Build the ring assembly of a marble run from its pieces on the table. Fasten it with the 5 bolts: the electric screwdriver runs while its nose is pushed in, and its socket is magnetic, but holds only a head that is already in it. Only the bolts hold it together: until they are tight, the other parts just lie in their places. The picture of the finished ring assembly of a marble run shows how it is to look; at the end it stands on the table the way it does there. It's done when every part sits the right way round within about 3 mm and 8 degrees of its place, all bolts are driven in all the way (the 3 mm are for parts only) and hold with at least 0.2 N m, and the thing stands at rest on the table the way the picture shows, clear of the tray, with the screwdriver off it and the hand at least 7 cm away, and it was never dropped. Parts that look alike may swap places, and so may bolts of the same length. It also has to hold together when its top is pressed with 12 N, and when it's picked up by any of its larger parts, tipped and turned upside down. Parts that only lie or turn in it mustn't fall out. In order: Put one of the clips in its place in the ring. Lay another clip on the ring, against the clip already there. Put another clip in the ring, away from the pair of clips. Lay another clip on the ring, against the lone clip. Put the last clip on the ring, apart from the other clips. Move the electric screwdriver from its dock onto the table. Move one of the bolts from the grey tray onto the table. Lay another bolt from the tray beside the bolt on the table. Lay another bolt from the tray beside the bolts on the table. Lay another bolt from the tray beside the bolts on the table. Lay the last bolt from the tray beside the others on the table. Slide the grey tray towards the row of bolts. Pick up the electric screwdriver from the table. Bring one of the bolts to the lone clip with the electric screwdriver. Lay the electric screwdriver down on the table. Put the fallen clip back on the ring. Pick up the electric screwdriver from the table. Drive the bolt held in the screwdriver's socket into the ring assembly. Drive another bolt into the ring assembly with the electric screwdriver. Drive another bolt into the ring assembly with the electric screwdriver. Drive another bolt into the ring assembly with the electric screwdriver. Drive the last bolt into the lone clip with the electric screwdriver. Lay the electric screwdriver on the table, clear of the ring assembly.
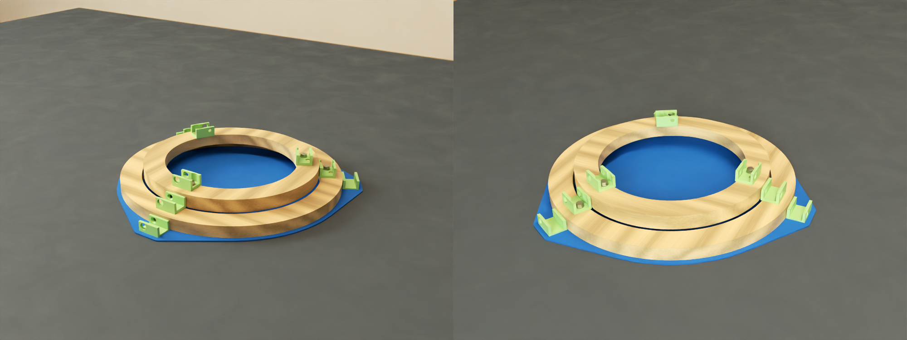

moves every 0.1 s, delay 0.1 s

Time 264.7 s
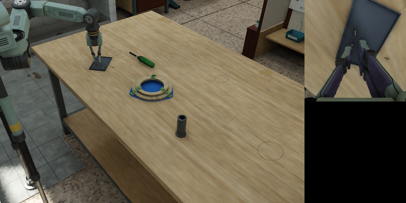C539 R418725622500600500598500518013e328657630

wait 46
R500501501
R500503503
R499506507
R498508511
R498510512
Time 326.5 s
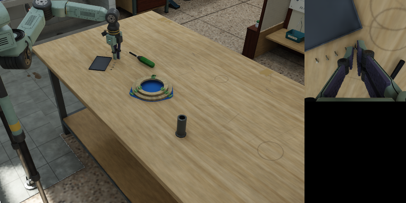C539 R444730635500600500544500590006e355657631

R503508502500482500500
R502509501500490499500
R501508500
R500505501500499500500
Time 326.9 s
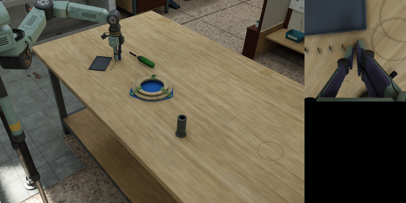C539 R445733635500600500528500596006e356658631

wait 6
R500500500500500500515
R500500500500500500506
hold
hold
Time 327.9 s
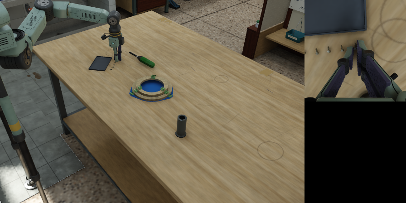C539 R445733635500600500528500596006e356658631

hold
hold
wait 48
R500499500
R500496500500501500500
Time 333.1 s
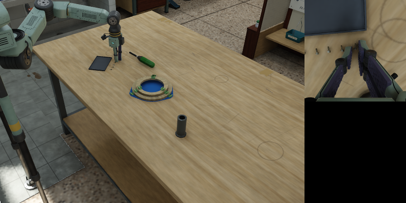C539 R445733635500600500528500596012e356658631

R496490500500505500500
R490483499500511500500
R484478497500520500500
R479475495500528500500
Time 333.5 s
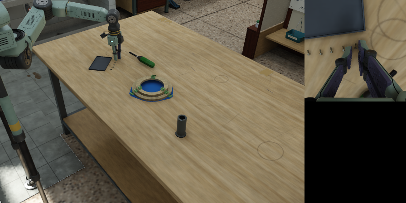C539 R443728635500600500538500593012e352655631

R474479494500533500500e473495501
R470485495500535501500
R468492495500537501500
R468498495499537501500
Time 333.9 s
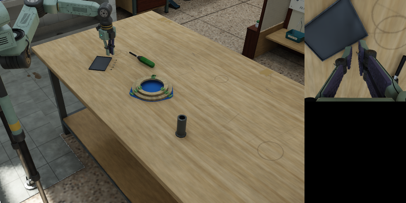C539 R432720633500600500576499565012e340653631

R469504494499536500500
R469510493499537500500
R470516493500536500500
R473520494500533501500
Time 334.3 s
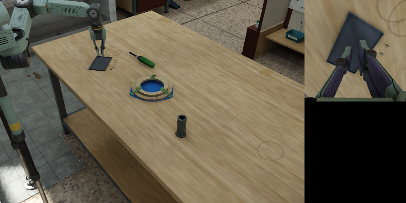C539 R419723630501600500598499519012e327657630

R478520496500527501500e480517499
R484518496500520501500
R491514498500511500500
R496508498500505500500
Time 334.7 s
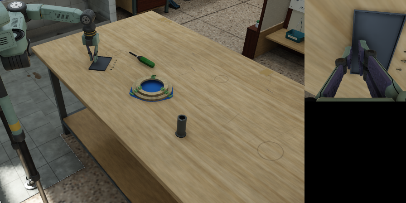C539 R411730628500600500599500484012e320663630

R498504499
R500501500
hold
hold
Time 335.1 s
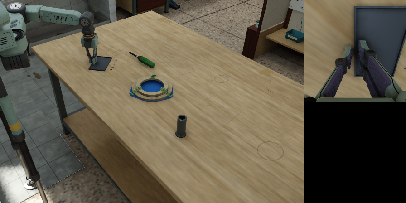C539 R410732628500600500598500482012e320663630

hold
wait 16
R500502500
R501503500
R503503500
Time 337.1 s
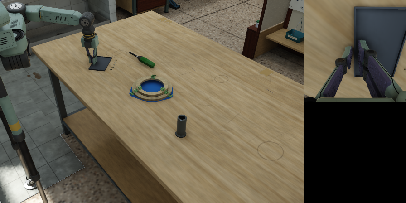C539 R411733628500600500598500482012e320663630

R505502499
R508503499
R510502498
R512502498
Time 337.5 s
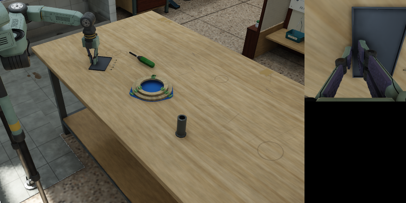C539 R412733628499600500598501482013e322663631

R513502498
R511499499500500500497
R510499499
R508499499500500499494
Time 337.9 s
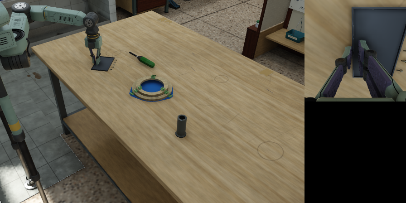C539 R416732628499600500598501482009e327663632

R506502498
R505502499500500499506
R504502499
R503502499
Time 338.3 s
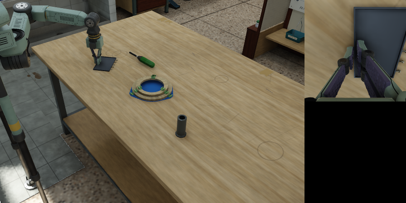C539 R418733627500600500598500482010e328664632

hold
hold
hold
hold
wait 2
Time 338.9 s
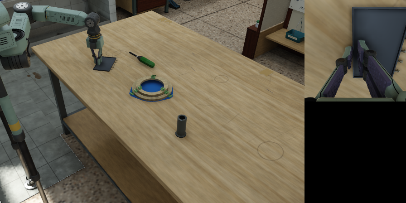C539 R418733627500600500598500482011e328664632

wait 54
R501501499
R500499499500500500505
R501494499499501500500
R503489500499503500505
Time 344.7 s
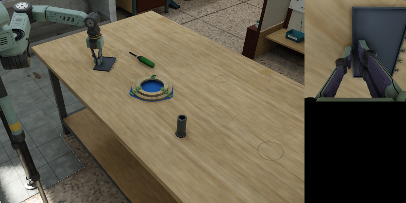C539 R418732627500600500598500482017e328663632

R510482500499509500500
R519478501499517501507
R527478500498525501500
R532481499497531501507
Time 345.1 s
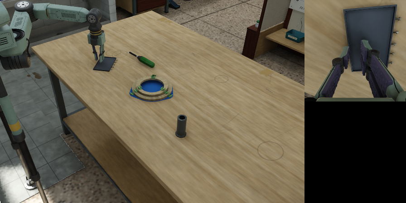C539 R423725627499600498594500466028e335661632

R535487499497534502500
R537491499498535502503
R539496498498535502500
R540499497498534502503
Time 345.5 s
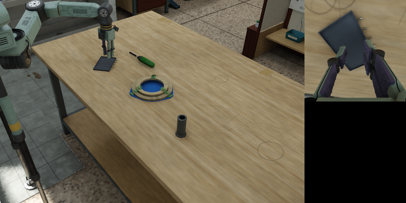C539 R438720627495600495568500426035e353662632

R540499498499534502500
R540498500499535502503
R539497501500535503500
R538497501500535503503
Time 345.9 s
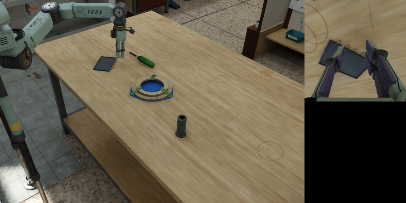C539 R454719626489599496525499403043e373663628

R538497500501535503500
R538497501501535502503
R539497501502535502500
R539498501502535502500
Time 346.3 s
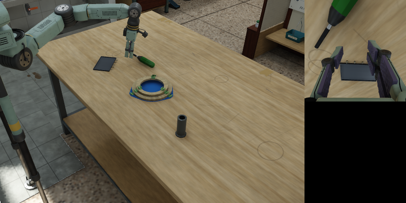C539 R469718627484599503476499403051e391663619

R536498500502533502503
R533498501502531502504
R527499501503524501500
R519499501502516500500
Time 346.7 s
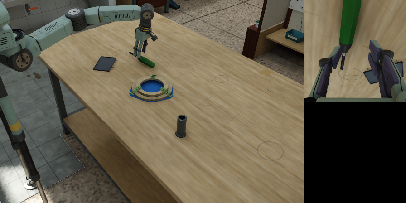C539 R484717627484598512436498423055e405663608

R510499501502508500500
R504499501501504500500
R502500500
hold
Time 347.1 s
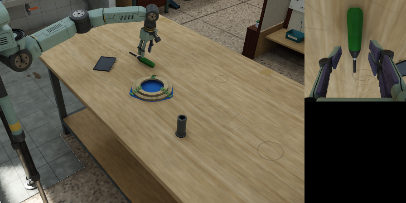C539 R488717627485598515427499431055e407663606

hold
hold
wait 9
R500501500
R500504500
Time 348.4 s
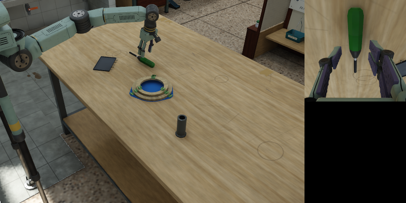C539 R488717627485598515428500431055e407663606

R499508500
R499514500
R500519500
R500522499
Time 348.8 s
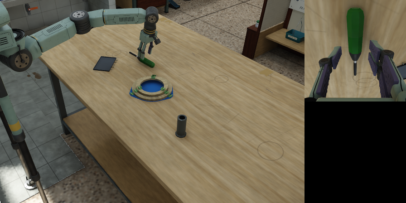C539 R488722627485598515428500431055e407666607

R500521500
R500517500
R500514500
R500510499
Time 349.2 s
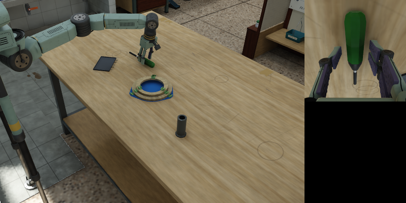C539 R488730627485598515428500431055e407669608

R500507499
hold
hold
hold
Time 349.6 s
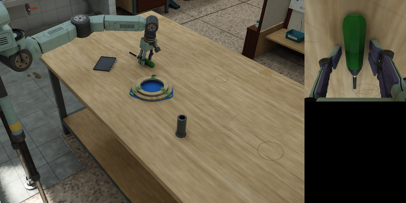C539 R488732626485598515428500431055e407670608

R500499500500501499490
hold
R500500501500500500500
hold
R500501500500500500475
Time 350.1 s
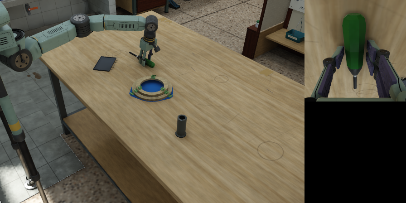C539 R488731627486598515427500432045e406670608

R500500500500500500500
hold
hold
hold
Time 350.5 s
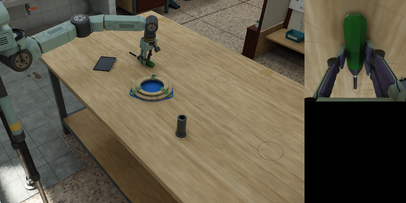C539 R488732627486598515427500432033e406670608

hold
hold
hold
hold
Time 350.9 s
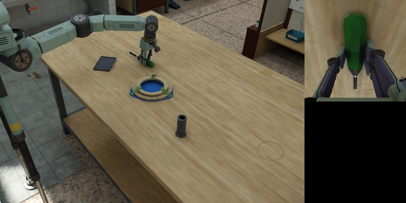C539 R488732627486598515427500431033e406670608

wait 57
R500498499
R500494499
R500487500
R499480500500499500500
R498477496497497500500
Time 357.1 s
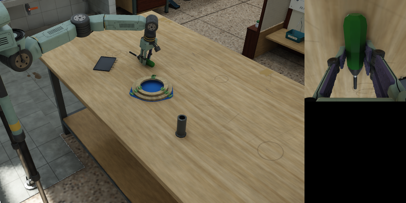C539 R488729627486598515427500431033e406668608

R497479491494494501500
R495483484489489502500
R493489476484485502500
R491493471480482501500
